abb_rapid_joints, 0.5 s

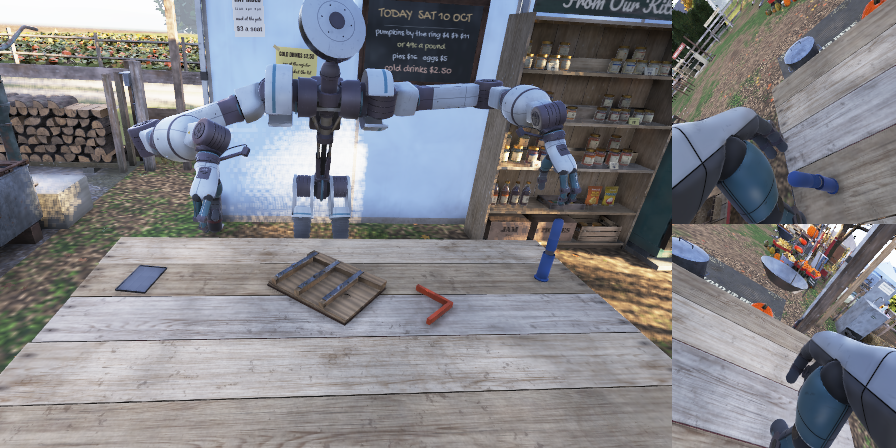R joints 54 69 -31 127 47 -81 55, 626 -361 255, 0 0 -100, 99 -17 0, 35, tips 20 20 143, 22 98 144, 9 54 92. L joints 97 105 -75 108 77 -61 14, 499 729 321, -14 15 -98, -98 -18 11, 87, tips 21 -4 153, 33 -112 154, 9 -112 154. Torso joints 485. Base. Camera 1658 -118 750, -90 10 -43, 9 100 5
T_ROB_R: MoveAbsJ [54.1,68.7,-30.7,126.7,46.7,-81.3,54.9], vmax, fine, tool0;
T_ROB_R: g_MoveTo 35.5;
T_ROB_R: Set_thumb [20.4,19.8,143.1];
T_ROB_R: Set_index [22.5,97.5,144.4];
T_ROB_R: Set_middle [8.8,53.9,91.9];
T_ROB_L: MoveAbsJ [96.9,105.3,-75.4,107.8,76.9,-60.9,14.3], vmax, fine, tool0;
T_ROB_L: g_MoveTo 87.2;
T_ROB_L: Set_thumb [21.1,-4.4,153.2];
T_ROB_L: Set_index [33.5,-112.2,154.3];
T_ROB_L: Set_middle [9.2,-111.9,154.2];
Set_torso [485.0];
Set_base [0.0,0.0,0.0];

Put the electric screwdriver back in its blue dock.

T_ROB_R: MoveAbsJ [54.0,68.7,-30.8,126.7,46.5,-81.3,55.0], vmax, fine, tool0;
T_ROB_R: g_MoveTo 37.8;
T_ROB_R: Set_thumb [22.2,18.1,143.2];
T_ROB_R: Set_index [22.2,98.6,144.4];
T_ROB_R: Set_middle [8.8,54.3,92.5];
T_ROB_L: MoveAbsJ [98.0,108.5,-75.6,114.1,76.4,-62.6,17.6], vmax, fine, tool0;
T_ROB_L: g_MoveTo 89.8;
T_ROB_L: Set_thumb [21.2,-3.0,153.1];
T_ROB_L: Set_index [33.4,-113.4,154.2];
T_ROB_L: Set_middle [9.2,-113.2,154.2];
Set_torso [486.2];
Set_base [-0.2,0.1,0.0];
